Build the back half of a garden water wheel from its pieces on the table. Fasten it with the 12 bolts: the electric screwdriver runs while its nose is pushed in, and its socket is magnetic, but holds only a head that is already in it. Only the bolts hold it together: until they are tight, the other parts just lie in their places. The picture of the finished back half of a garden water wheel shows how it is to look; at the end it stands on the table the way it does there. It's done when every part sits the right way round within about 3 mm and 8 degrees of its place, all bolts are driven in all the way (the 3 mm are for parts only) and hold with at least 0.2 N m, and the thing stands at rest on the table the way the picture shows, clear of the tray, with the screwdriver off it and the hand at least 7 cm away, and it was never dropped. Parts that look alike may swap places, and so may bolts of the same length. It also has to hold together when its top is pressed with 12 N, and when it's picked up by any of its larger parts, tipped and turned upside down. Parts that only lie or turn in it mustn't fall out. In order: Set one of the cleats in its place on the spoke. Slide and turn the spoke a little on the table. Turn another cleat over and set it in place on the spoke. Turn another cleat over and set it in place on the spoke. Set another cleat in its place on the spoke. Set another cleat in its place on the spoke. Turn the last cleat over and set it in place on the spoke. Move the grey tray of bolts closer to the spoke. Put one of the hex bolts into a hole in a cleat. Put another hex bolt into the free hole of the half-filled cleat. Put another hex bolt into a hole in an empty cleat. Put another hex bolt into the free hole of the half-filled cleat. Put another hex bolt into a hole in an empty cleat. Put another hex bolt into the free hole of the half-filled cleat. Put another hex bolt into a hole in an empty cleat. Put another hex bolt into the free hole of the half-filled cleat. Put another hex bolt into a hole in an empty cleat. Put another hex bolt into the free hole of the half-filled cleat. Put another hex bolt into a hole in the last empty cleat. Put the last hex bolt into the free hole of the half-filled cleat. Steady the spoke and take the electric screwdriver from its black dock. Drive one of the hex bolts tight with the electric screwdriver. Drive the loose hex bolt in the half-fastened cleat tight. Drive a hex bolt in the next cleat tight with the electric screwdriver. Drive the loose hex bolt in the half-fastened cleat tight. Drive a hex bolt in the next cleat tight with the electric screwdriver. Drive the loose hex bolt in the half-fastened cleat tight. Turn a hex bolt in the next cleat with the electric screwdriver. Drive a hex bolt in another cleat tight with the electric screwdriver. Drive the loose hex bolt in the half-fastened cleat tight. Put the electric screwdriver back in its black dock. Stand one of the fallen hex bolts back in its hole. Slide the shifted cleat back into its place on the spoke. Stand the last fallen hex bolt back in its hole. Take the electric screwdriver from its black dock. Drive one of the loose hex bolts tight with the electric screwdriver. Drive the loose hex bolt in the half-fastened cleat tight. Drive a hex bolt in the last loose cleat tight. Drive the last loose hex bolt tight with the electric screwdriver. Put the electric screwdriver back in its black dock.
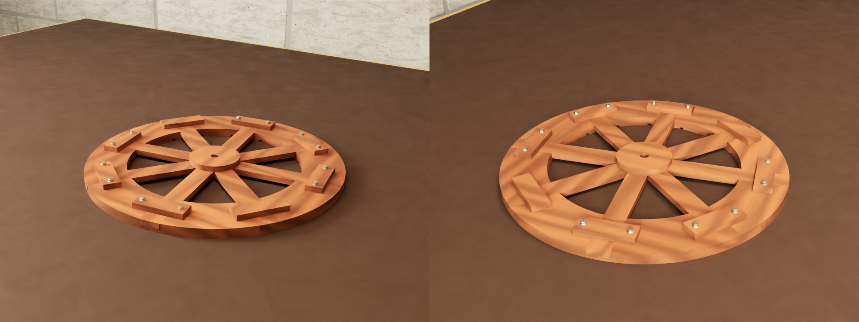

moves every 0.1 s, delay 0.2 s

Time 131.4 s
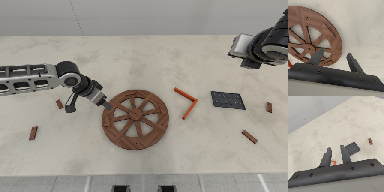C553 R581564343531566568591500459029e624540267 L453618333524595520424506564072e387541279 E500553

L454502507508504493500
L453501508509504493503
L453503508509505493500
L453505507509505493496
L452505508509504493500
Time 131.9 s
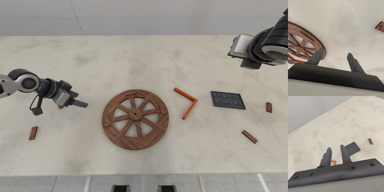C553 R581564342531566568591500459029e624540267 L424619337540585533430505572072e377538262 E500553

L452505509509504494500
L457506509509504494500
L464507508509504494500
L473509506507503495500
L481510504505502497500e504510506
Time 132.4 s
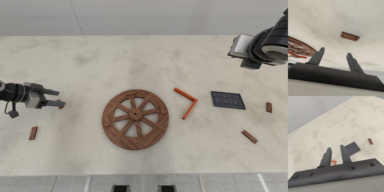C553 R581564343531567568591500459029e624540267 L401622342552574543436501577071e376542257 E500553

L489508502504501498500
L495506502
hold
L500501500
hold
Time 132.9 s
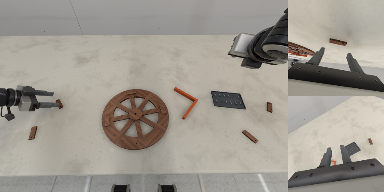C553 R581564343531567568591500459029e624540267 L396625343555570545437500577071e378546259 E500553

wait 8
L500501500
L500504500
L500507499
L500510498e503510500
L499512498
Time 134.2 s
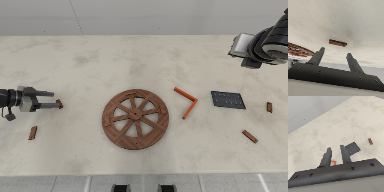C553 R581564343531567568591500459029e624540267 L397627342555570545437500577071e378547260 E500553

L500512499
L500510501
L499507501e503509501
L500504500
L499502500
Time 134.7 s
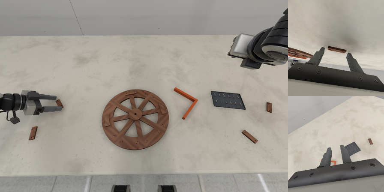C553 R581564343531567568591500459029e624540267 L396633342555570545437500577071e380552260 E500553

hold
hold
L501500500500500500476
hold
hold
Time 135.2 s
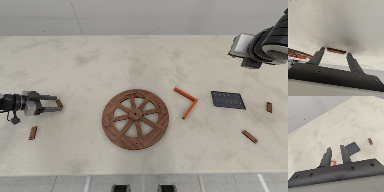C553 R581564343531567568591500459029e624540267 L396633342555570545437500577057e381553260 E500553

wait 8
L499498500
L500495499
L502491499498502499500
L504489498495504499500
L508487495491507498500
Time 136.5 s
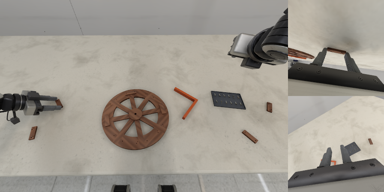C553 R581564343531567568591500459029e624540267 L396631342555571545437500578057e380551260 E500553

L511485491487511497500
L515488488483515497500
L518492486480517498500
L521495484478518501500
L522495483478519505500
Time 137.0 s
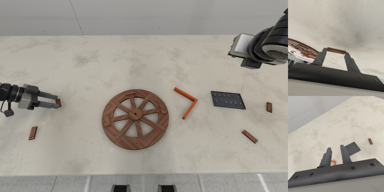C553 R581564343531566568591500459029e624540267 L403624337565575510457525586057e383550269 E500553

L523496483479520509500
L523498484481520512500
L523499483484519516500
L522499483487518519500
L521499482491517522500e510490516
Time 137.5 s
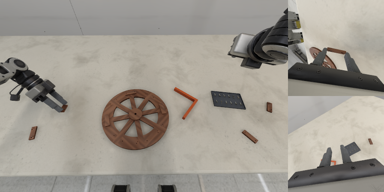C553 R581564343531567568591500459029e624540267 L416623327544581460479552583057e393549283 E500553

L522500482494516524500
L521502483498515525500
L520504484502514526500
L519505485506513526500
L519504485509512525500
